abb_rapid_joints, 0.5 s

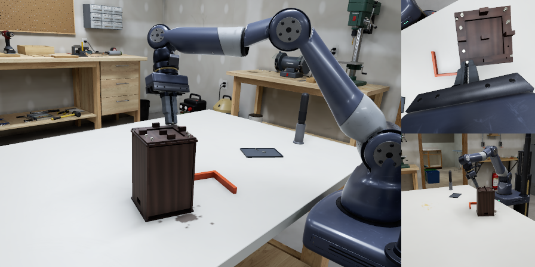R joints -25 49 43 20 104 -144, 512 290 214, -38 18 -91, 18 98 11, 6. Torso joints 405. Base. Camera -118 867 436, 64 -71 -29, -73 -68 6
MoveAbsJ [-24.9,49.4,42.6,19.5,103.8,-143.7], vmax, fine, tool0;
g_MoveTo 5.8;
Set_torso [405.0];
Set_base [0.0,0.0,0.0];

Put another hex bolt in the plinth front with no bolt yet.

MoveAbsJ [-24.9,49.2,43.0,19.8,103.3,-143.9], vmax, fine, tool0;
g_MoveTo 20.8;
Set_base [0.1,0.1,0.0];
